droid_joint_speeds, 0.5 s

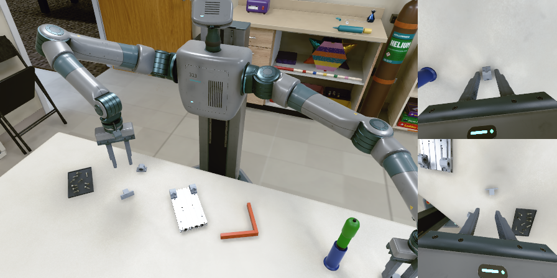R joints 123 40 -126 124 -76 66 35, 496 -206 127, 0 0 -100, 61 -79 0, 46. L joints 73 71 -75 52 -94 86 -8, 549 774 19, 0 0 -100, -18 98 0, 44. Torso joints 592. Base. Camera 1135 379 889, -73 -27 -63, -35 94 1

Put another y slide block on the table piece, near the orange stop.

[0.00, 0.00, 0.00, 0.00, 0.00, 0.00, 0.00, 0.64, 0.01, -0.01, 0.00, -0.02, 0.00, 0.01, -0.01, 0.90, 0.000, 0.000, 0.000, 0.000]
